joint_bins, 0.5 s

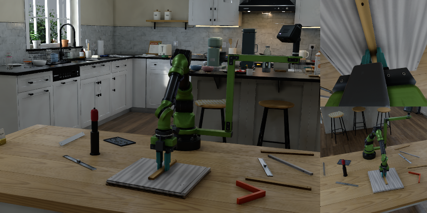R joints -12 36 -9 99 -6 53 -11, 439 37 796, -1 0 -100, -9 -100 0, 21. Camera 1947 514 1327, -93 -31 -18, -31 95 2

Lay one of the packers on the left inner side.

128 130 128 128 129 125 129 0
